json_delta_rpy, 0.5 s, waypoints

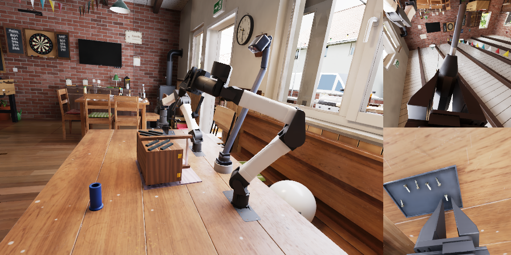R 200 -682 18, 1 -1 -100, 10 100 -1, 19. L 263 54 439, 37 -91 18, 88 41 25, 34. Camera 474 923 483, -28 -93 -24, -96 27 7

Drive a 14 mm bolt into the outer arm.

{"right": {"position": {"x": -0.4, "y": 1.9, "z": -2.5}, "rotation": {"roll": 0.6, "pitch": 0.2, "yaw": -0.1}, "grip": 0.05}, "left": {"grip": 0.30}}
